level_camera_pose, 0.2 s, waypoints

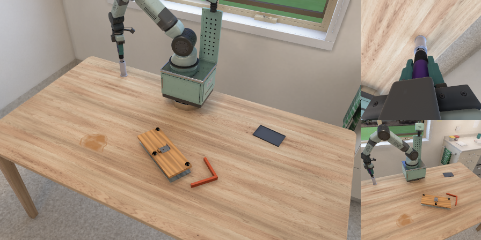R -366 982 1769, 0 100 0, -38 0 92, 30. Camera 1160, 1 66 75, 100 -1 0
R408745692500600500462500592030

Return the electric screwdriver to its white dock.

R408746692500600500462500592000
